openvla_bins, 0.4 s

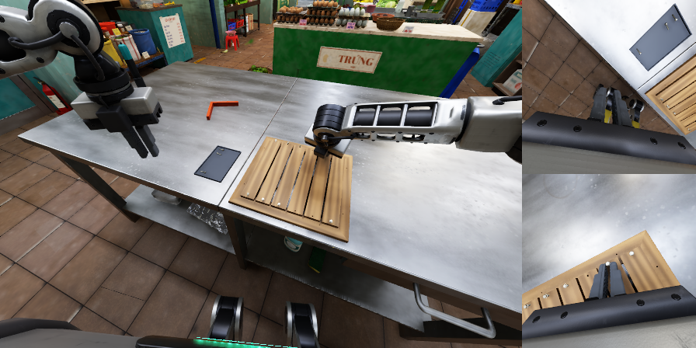R 209 -73 577, 30 19 94, 81 46 -35, 6. L -242 -50 381, 0 67 74, 98 -14 12, 12. Base. Head 4 48. Camera 1183, 0 -67 -75

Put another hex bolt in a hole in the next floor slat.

131 127 129 128 128 128 11 128 128 128 128 128 128 28 128 128 128 128 128
